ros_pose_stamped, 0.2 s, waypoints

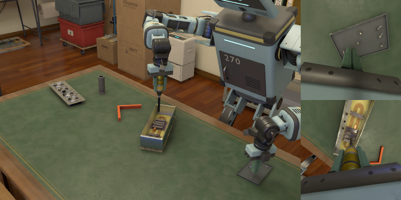R 537 -165 223, 2 3 -100, 89 -46 0, 32. L 507 353 37, 0 -5 -100, -88 47 -2, 2. Base. Camera 1550 775 918, -62 -62 -48, -71 70 2
right_pose: {position: {x: 0.5372, y: -0.1651, z: 0.2227}, orientation: {x: -0.855, y: -0.518, z: -0.015, w: 0.007}}
right_gripper: {position: 0.0324}
left_pose: {position: {x: 0.5070, y: 0.3532, z: 0.0368}, orientation: {x: 0.515, y: -0.857, z: 0.020, w: 0.014}}
left_gripper: {position: 0.0017}
base: {forward: 0.0000, left: 0.0000, turn_left: 0.000}

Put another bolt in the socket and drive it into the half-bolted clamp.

right_pose: {position: {x: 0.5215, y: -0.0789, z: 0.2466}, orientation: {x: -0.855, y: -0.519, z: -0.010, w: 0.008}}
right_gripper: {position: 0.0004}
left_pose: {position: {x: 0.5050, y: 0.2687, z: 0.0584}, orientation: {x: 0.538, y: -0.814, z: 0.162, w: 0.148}}
left_gripper: {position: 0.0000}
base: {forward: 0.0000, left: 0.0002, turn_left: 0.000}
